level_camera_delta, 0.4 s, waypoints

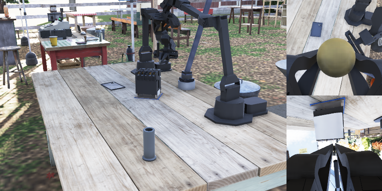R 92 365 1716, -39 29 -87, 91 -1 -41, 4. L 77 188 1682, -30 85 43, 82 0 58, 35. Camera 525, -1 31 95, 100 2 0

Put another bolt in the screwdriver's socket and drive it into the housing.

R493498482500498503496 L505495508500502500490
